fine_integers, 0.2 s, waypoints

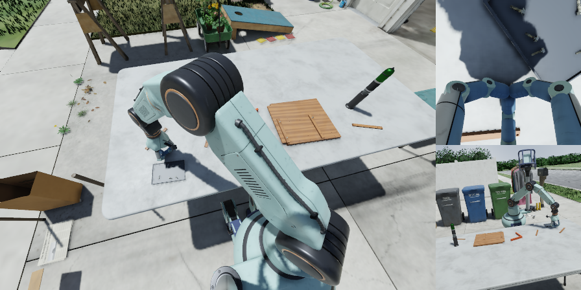R 384 373 13, -14 5 -99, -29 95 9, 0, tips 0 -7 132, 7 5 133, -7 4 132. Base. Head -14 62. Camera 41 194 650, 46 -11 -88, -24 -97 0
38383,37311,1319,4562,-29725,-1123,0,0,-693,13229,724,490,13292,-710,420,13221,0,0,0,-2446,10811

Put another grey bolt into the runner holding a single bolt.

37406,37372,1570,5793,-31725,178,0,0,-372,13007,392,317,13078,-191,77,12794,2,-1,0,-2471,10793
